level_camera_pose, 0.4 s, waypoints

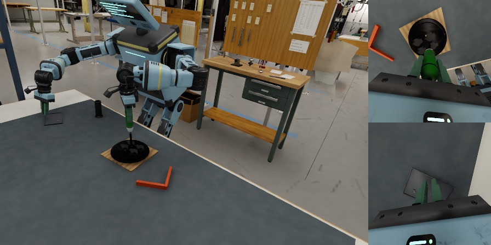R -753 651 1211, -7 98 -16, -90 0 43, 12. L -208 494 947, 3 100 8, -38 -7 92, 33. Base. Camera 1466, 4 47 88, 100 -10 0
R312663553493598484410500543012 L448623487503600508462493592033 B500500500

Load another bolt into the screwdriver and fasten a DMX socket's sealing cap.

L449623490501600502462499592000
